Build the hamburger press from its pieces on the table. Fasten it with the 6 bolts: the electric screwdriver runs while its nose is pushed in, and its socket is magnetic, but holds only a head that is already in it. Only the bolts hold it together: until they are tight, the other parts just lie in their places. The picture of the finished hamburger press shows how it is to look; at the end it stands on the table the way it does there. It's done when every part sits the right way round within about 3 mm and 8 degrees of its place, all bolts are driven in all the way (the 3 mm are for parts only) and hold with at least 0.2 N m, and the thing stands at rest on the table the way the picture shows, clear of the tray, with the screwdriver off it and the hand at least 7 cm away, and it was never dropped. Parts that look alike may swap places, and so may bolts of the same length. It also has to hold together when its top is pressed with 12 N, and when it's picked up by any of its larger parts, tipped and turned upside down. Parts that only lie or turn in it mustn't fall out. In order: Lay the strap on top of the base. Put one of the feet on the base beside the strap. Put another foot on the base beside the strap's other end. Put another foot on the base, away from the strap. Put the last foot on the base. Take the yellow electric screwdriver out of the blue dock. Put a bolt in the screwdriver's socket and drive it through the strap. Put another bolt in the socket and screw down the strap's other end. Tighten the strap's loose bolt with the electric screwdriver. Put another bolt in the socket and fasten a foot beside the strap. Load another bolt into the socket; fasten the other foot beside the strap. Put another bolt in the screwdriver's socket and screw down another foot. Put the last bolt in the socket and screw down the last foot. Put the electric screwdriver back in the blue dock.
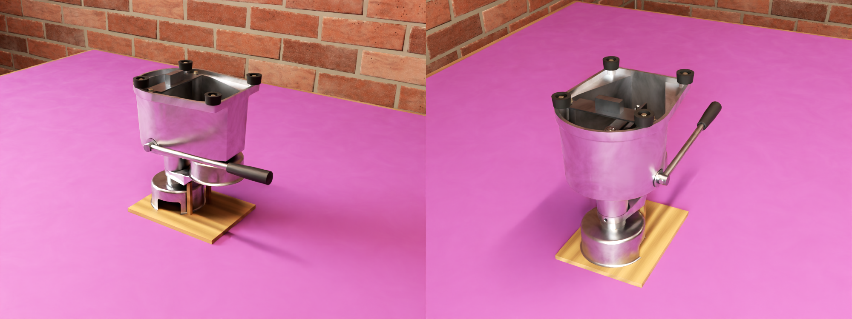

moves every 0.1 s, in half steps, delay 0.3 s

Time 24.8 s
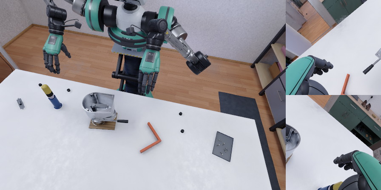C553 R410634398500600500478500402096t515488623i521606624m504606625r487607622l472604602e370583495 L510624366500600500522500598096t515512623i521394624m504394625r487393622l472396602e580629404

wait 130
Ri501500500m501500500r500484501l500495502
Ri502500500r500456492l502471507
Ri502500500m502500500r502439465l506443491
Rr503454448l507443463
Rl504469455
Rl501493468
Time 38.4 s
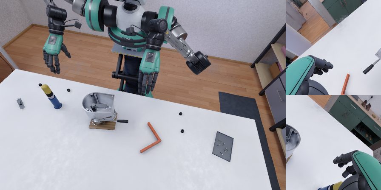C553 R410634398500600500478500402096t515488623i522605624m505606625r487585622l472594606e370583495 L510624366500600500522500598096t515512623i521394624m504394625r487393622l472396602e580629404

Rl500500490
Rr500501496l501500495
Rr500501496 Lm500502500
Rl500500498 Li498500500m500519499r500511501l500502501
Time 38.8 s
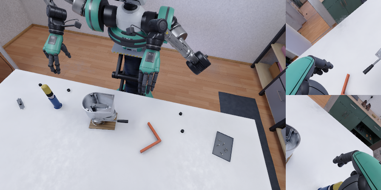C553 R410634398500600500478500402096t515488623i523606624m506606625r490540570l478539562e370583495 L510624366500600500522500598096t515512623i521394624m504394625r487393622l472396602e580629404

Li496500500m500544485r500542494l502524507
Li495500500m501555462r502563467l506554496
Rl500501500 Lm502540457r503550448l507560468
Li498500500m502516470l505537455
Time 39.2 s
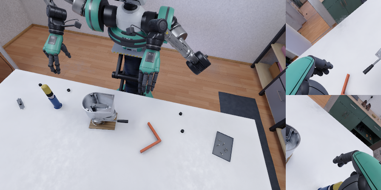C553 R410634398500600500478500402096t515488623i523606624m506606625r490540566l479539559e370583495 L510624366500600500522500598096t515512623i520394624m504407625r487401622l472398603e580629404

Ll501510465
Lm500501494l500500486
Lm500500495r500499495l500499494
Ri500498501
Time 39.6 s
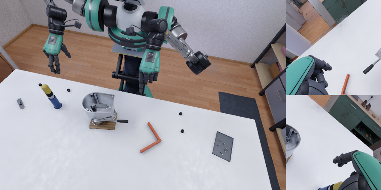C553 R410634398500600500478500402096t515488623i523606624m506606625r490540566l478539559e370583495 L510624366500600500522500598071t515512623i516396624m506456581r490461574l479462576e580629404

R494500500t500506501i500491501m500494500 Lr500500498
R485500499500502500500t500511501i500486501m500488500 Lr500500499
R469502497500508500500t500512501i501488500m500488500
R452506497500512500500t500513500i501490500m500488500
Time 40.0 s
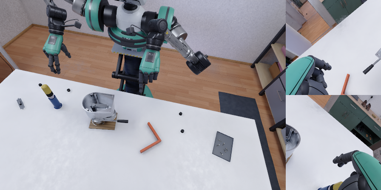C553 R410634398500600500478500402096t515488623i523604625m506606625r490540566l478539559e370583495 L510624366500600500522500598072t515512623i515394624m506456574r490460567l479461560e580629404

R434516494500514500500t500512500i500489500m500488500
R416524491500516500500t500513500i500489500m500488500
R406532489500520500500t500513500i500489500m500488500
R405536491499520502500t500511500i500488500m500488500
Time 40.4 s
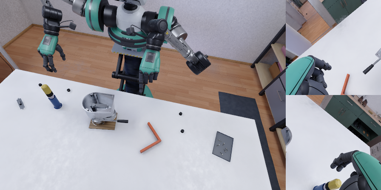C553 R404634397500600500474500404074t515502624i524589626m506592625r490540566l478539559e369586496 L510624366500600500522500598072t515512623i515394624m506456574r490460566l479461560e580629404

R411542491499520502500t500510500i500494500m500489500
R416550491499518502500t500503500i500495500m500495500
R418558490499518502500t500503500m500497500
R423562489501518503500t500499500
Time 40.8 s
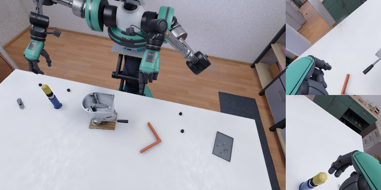C553 R383642395500600500460500408040t515519624i524572626m506574625r490540566l478539559e365596499 L509624366500600500522500598072t515512623i515394624m506456574r490460566l479461560e580629404

R423564489502518501500t501509498i499494498m500494498r500500499l500500499
R420560491499516502500t501520495i499490497m500490497r500500497l501500497
R417558492499516502500t502523493i499489497m500489496
R420558491499518502500t499494502i501505502m500504502r500500501l500500501
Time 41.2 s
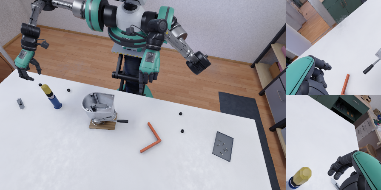C553 R368652393500600500450500414033t515522624i524570626m506570625r490540566l478539559e364603499 L509624366500600500522500598072t515512623i515394624m506456574r490460566l479461560e580629404

R421558489499518502500
R423558488497516501500i501508502
R423558489497516501500
R420560491497518501500m500501500
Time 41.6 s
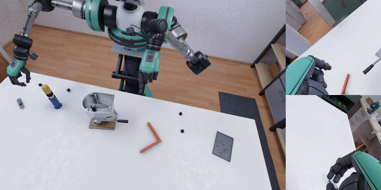C553 R349667391500600501438501421015t516534622i523564625m506564624r490540565l479539558e364603495 L509624366500600500522500598072t515512623i515394624m506456574r490460566l479461560e580629404

R419560488500518500500
R422562485500516500500
R439560487497512501500
R459560490497510501500
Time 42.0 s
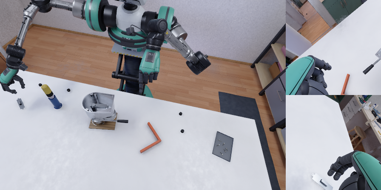C553 R333680390500600500429500429029t515525625i524569626m506569626r490540566l478539559e364599486 L509624366500600500522500598072t515512623i515394624m506456574r490460566l479461560e580629404

R478548496
R494534498
R502520501
hold
